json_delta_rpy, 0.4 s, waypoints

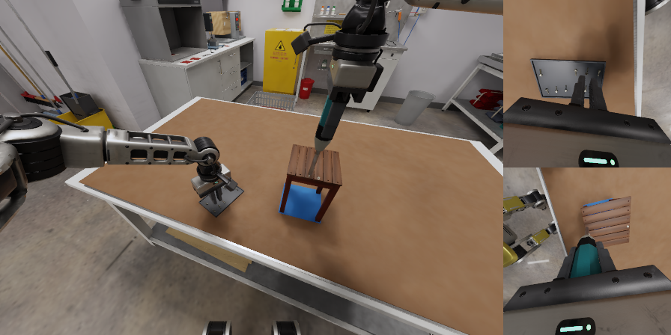R 428 -156 351, 0 1 -100, 96 -27 0, 34. L 464 120 48, 0 0 -100, -64 77 0, 10. Base. Head 0 44. Camera 122 0 530, 72 0 -70, 0 -100 0

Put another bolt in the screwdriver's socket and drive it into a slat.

{"right": {"position": {"x": -0.1, "y": 0.0, "z": -9.2}, "grip": 0.01}, "left": {"position": {"x": -0.4, "y": 0.0, "z": 0.3}}}
